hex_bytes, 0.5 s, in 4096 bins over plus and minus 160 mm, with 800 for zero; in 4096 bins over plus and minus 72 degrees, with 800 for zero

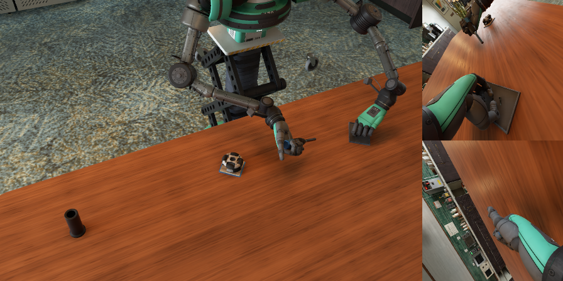R 316 909 902, 64 -41 -65, -9 80 -59, 0, tips 65 95 80, 22 45 77, 5 43 76, -12 40 73, -29 52 77. L 596 1051 1108, 0 100 0, 80 0 60, 4, tips 18 -33 105, 18 -60 108, 6 -44 66, -10 -40 59, -21 -40 54. Base. Camera 1810, 1 70 71, 100 -2 0

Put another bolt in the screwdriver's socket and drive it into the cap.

800800800800800800FFF8008008008008008008008008008008008008008008007EC7F37697FF8006D8FE18008008008008008008007F97EF8017F47F78007F77F2800800800
